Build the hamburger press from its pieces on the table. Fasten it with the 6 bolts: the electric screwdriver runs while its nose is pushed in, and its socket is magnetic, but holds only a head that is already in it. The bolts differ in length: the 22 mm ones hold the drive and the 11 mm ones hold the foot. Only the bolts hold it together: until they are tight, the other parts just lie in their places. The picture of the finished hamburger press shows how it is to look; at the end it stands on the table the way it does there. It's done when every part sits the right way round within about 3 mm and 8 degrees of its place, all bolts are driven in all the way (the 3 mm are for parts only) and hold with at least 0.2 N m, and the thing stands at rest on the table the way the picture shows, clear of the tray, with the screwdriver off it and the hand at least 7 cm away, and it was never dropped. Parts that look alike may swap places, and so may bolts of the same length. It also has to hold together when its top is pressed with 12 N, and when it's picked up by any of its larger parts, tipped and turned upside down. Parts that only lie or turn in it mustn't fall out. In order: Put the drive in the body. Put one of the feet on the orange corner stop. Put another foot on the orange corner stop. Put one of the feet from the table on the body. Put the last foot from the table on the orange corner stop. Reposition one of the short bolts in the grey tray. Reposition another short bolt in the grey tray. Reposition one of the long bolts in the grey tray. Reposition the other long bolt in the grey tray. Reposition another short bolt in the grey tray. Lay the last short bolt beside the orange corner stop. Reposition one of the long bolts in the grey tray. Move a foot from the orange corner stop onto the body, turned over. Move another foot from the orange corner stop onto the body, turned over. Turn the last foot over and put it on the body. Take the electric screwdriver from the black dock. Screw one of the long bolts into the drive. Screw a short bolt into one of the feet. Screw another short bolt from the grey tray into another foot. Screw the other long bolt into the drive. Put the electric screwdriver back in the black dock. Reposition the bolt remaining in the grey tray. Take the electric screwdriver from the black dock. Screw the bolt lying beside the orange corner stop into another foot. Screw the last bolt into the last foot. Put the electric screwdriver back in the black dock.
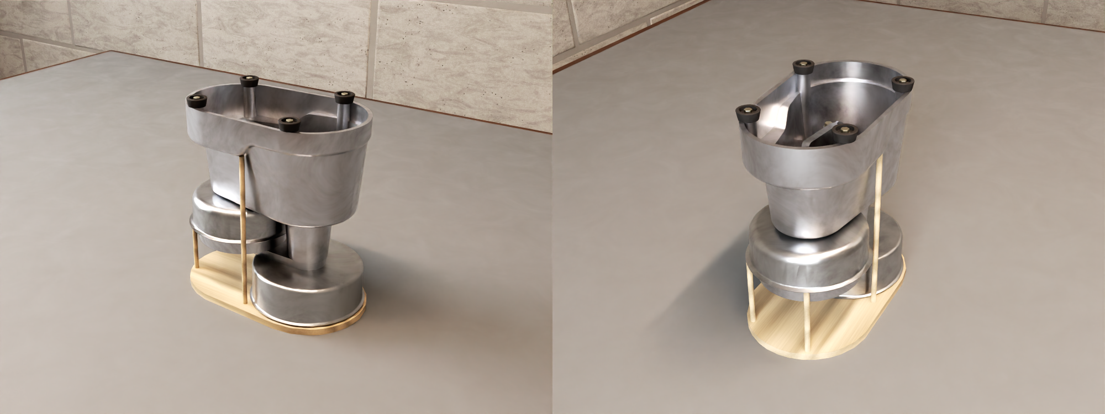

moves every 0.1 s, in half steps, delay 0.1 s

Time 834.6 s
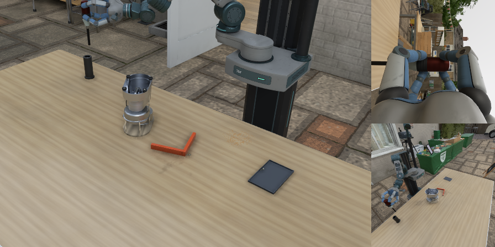C533 R396642686400501503501428570050t500466656i533500656m500535656r467500656e513592689

R474554539i466489482m497469485r539490477
R489548517i466489482m497469485r539490476
R497536503i466489482m497469485r539490476
R501520496i466489482m497469485r539490476
Ri466489482m497469485r539490476
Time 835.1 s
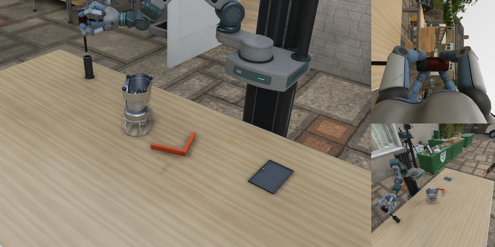C533 R390655693400502504502428570050t500466656i533500656m500535656r467500656e503600693

R502500500i466489482m497469485r539490476
Ri466489482m497469485r539490476
Ri466489482m497469485r539490476
Ri466489482m497469485r539490476
Ri466489482m497469485r539490476
Ri466489482m497469485r539490476
Ri466489482m497469485r539490476
R502506500i466489482m497469485r539490476
R503520497i466489482m497469485r539490476
R503540497i466489482m497469485r539490476
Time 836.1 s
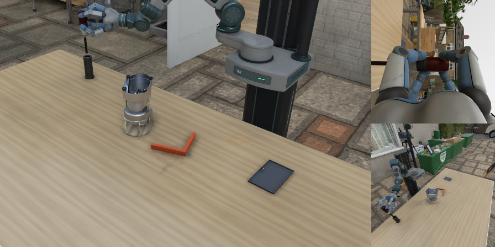C533 R391656693400502504502428570050t500466656i533500656m500535656r467500656e503601692

R502558498i466489482m497469485r539490476
R502570500i466489482m497469485r539490476e465554481
R502574500i466489482m497469485r539490476
R504566501i466489482m497469485r539490476
R502552500i466489482m497469485r539490476
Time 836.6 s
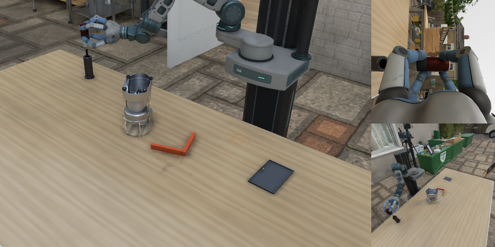C533 R391671693400501504502428570050t500466656i533500656m500535656r467500656e495611689

R500528498i466489482m497469485r539490476
R500510500i466489482m497469485r539490476
Ri466489482m497469485r539490476
Ri466489482m497469485r539490476
Ri466489482m497469485r539490476
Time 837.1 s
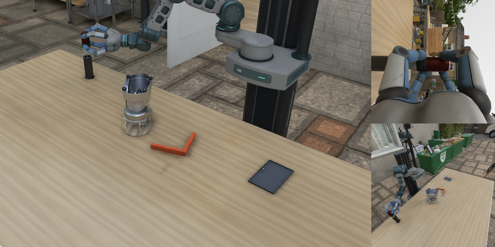C533 R391679693400502504502428570050t500466656i533500656m500535656r467500656e492618687

Ri466489482m497469485r539490476
Ri466489482m497469485r539490476
Ri466489482m497469485r539490476
Ri466489482m497469485r539490476
R500502502i466489482m497469485r539490476
R500508502i466489482m497469485r539490476
R498514502i466489482m497469485r539490476
R500520500i466489482m497469485r539490476
R500522500i466489482m497469485r539490476
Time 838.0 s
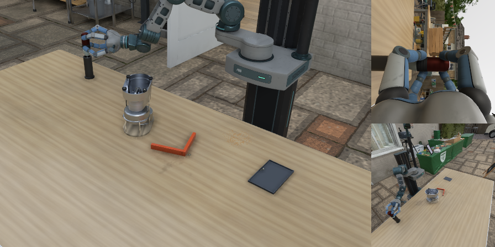C533 R391681693400502504502428570050t500466656i533500656m500535656r467500656e491619687

R500518500i466489482m497469485r539490476
R500512500i466489482m497469485r539490476
Ri466489482m497469485r539490476
Ri466489482m497469485r539490477
Ri466489482m497469485r539490476
Ri466489482m497469485r539490476
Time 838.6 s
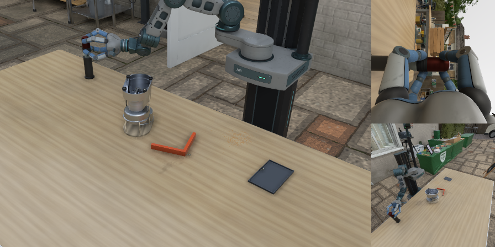C533 R391685693400502504501428570050t500466656i533500656m500535656r467500656e489623686

Ri466489482m497469485r539490476
Ri466489482m497469485r539490477
Ri466489482m497469485r539490477
Ri466489482m497469485r539490476
R500502500t500521491i470491485m497473488r535491481
Rt500509497i487497495m499488496r515497494
Rt500499500i501500500m500501500r499500500
Rt500497500i503500500m500503500r497500500
Rt500496500i504500500m500504500r496500500
Rt500485501i516500501m500515501r485500501
Rt500479500i522500500m500521500r479500500
Rt500483501i518500501m500516501r483500501
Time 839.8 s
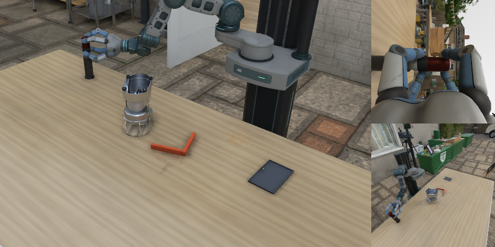C533 R391685693400502504502428570071t500455657i543500657m500545657r456500657e489623686

Rt500494500i508500500m500507500r492500500
Ri501500500m500500501r499500500
Rt500502500m500498500r501500500
R510498500i499500500m500499500
R522498499
R540500497
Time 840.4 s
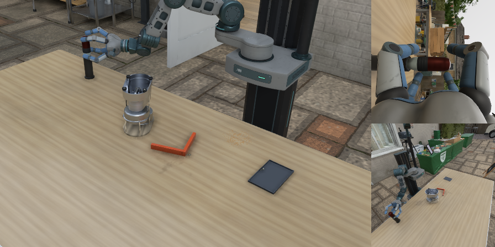C533 R392685693400502504502428570091t500445657i555500657m500555658r445500657e489623686

R554498496
R565488496
R567474495
R563464496
R555460498
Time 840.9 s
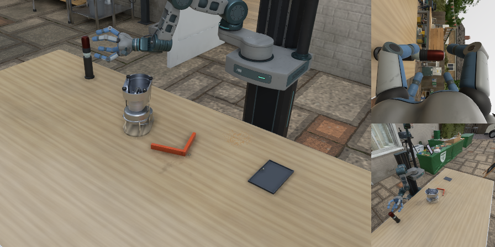C533 R406682692400502503501428570091t500445657i555500657m500555657r445500657e497622682

R541466501
R527476502e534488505
R513488501
R504494501
hold
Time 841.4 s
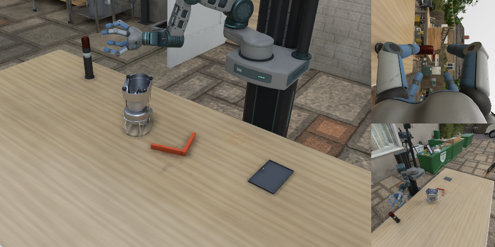C533 R416675692400502504501428570091t500445657i555500657m500555657r445500657e506617682

hold
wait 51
Rt500502501i498500500m500498499r502500500
Rt500510503i488500494m500488494r512500495
Rt500533504i479500487m500480487r520500487
Rt500546500i471500472m500471473r529500472
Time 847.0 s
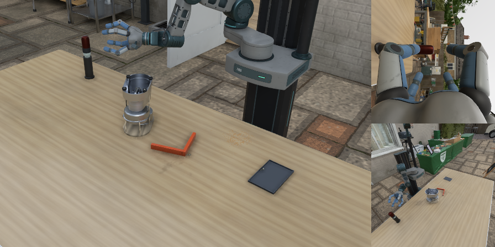C533 R416675692400502504501428570084t500448658i552500656m500551656r448500656e506617682

Rt500542497i477500472m500477472r523500472
Rt500522496
Rt500507499
Rt500504499
hold
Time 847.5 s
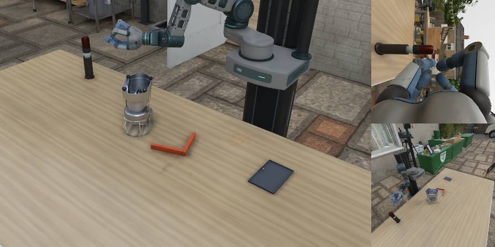C533 R416675692400502504501428570006t500496658i521500625m500521625r479500626e506617682

hold
hold
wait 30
R505490493
R511478483
R524474462e539480483
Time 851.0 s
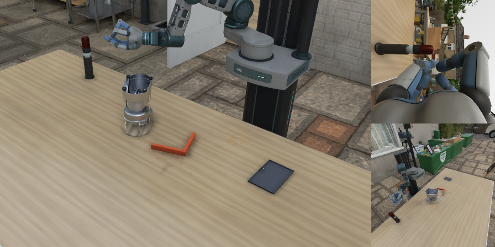C533 R416674692400502504501428570002t500500658i521500624m500521624r479500625e507617682

R538480440499500496500
R552484421500500484500
R558486411502502471500
R561494406503500460500
R561498408505500452500
